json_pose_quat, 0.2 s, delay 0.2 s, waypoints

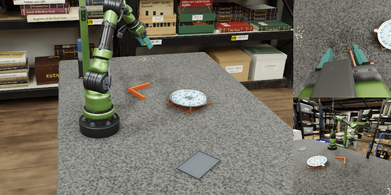R 294 441 982, 53 14 -84, 29 -96 2, 66. Camera -90 -1337 1534, 19 88 -43, 98 -21 1
{"arm": {"position": [0.294, 0.441, 0.982], "rotation": [0.032, -0.947, -0.146, -0.284], "gripper": 0.066}}

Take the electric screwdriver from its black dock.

{"arm": {"position": [0.235, 0.484, 1.004], "rotation": [0.118, -0.868, -0.394, -0.277]}}
